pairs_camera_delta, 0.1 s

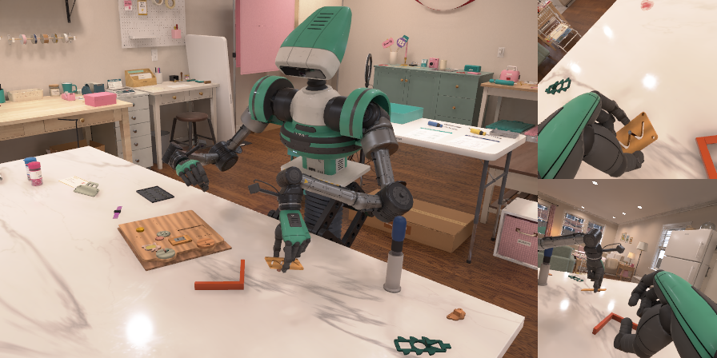R -188 31 1479, 56 81 -18, 16 -33 -93, 8, tips 17 31 104, 18 64 104, 6 43 70, -10 40 63, -21 39 56. L 31 216 1249, -23 88 41, -34 -46 82, 27, tips 16 -18 125, 15 -75 126, 6 -45 65, -10 -43 57, -22 -41 52. Base. Camera 713, 2 -94 -34

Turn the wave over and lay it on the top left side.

R: position x=+21 y=-25 z=-8 rotation rx=-9.1 ry=+5.7 rz=-7.4 grip=+7 thumb thumb_x=+0 thumb_y=-8 thumb_z=+3 index index_x=-1 index_y=+7 index_z=+4 middle middle_x=+0 middle_y=+0 middle_z=+4 ring ring_x=+0 ring_y=+0 ring_z=+2 little little_x=+0 little_y=+0 little_z=+3 | L: position x=-14 y=-22 z=+22 rotation rx=+5.0 ry=-1.2 rz=+11.1 grip=-15 thumb thumb_x=+1 thumb_y=-8 thumb_z=-1 index index_x=+1 index_y=+7 index_z=-1 middle middle_x=+0 middle_y=+0 middle_z=+0 ring ring_x=+0 ring_y=+0 ring_z=+0 little little_x=+0 little_y=+0 little_z=+0
